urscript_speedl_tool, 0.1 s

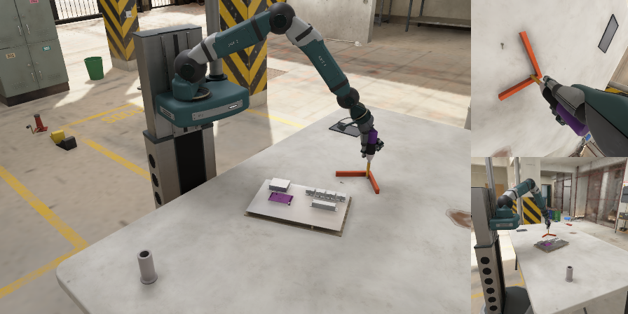R 503 680 1254, 57 52 -64, 26 62 74, 0, tips 71 93 78, 22 52 86, 5 43 73. Base. Camera 815, -2 48 88, 100 4 0

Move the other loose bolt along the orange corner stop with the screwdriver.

speedl(in_tool([0.010, 0.004, 0.012, 0.00, 0.00, 0.00]), a=5)
rq_move(255)
set_thumb([0.000, 0.000, 0.000])
set_index([0.000, 0.000, 0.000])
set_middle([0.000, 0.000, 0.000])
set_base([0.000, 0.000, 0.00])
